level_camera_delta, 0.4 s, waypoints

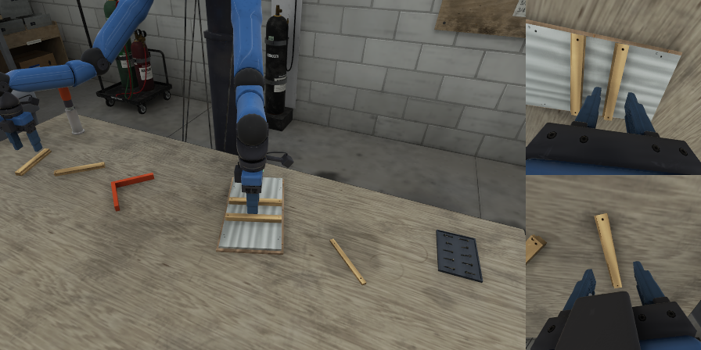R -812 600 1014, 0 100 2, -99 0 13, 64. L -23 593 704, 0 100 0, -6 0 -100, 40. Base. Camera 665, 0 58 82, 100 -1 0

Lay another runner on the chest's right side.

R503552491499499500478 L500500500500500500500 B500500500
